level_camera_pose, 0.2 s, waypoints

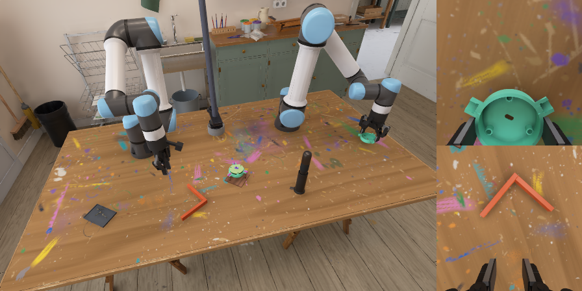R -250 677 710, 9 99 -9, -14 -8 -99, 30. L 735 798 1012, -1 100 0, -50 -1 87, 70. Camera 853, -4 63 78, 100 6 0
R437669428509599491486492401030 L684700503499600500450499587070

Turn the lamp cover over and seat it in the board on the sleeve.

R447667432518596481512478403042 L682689500494600506441492581060
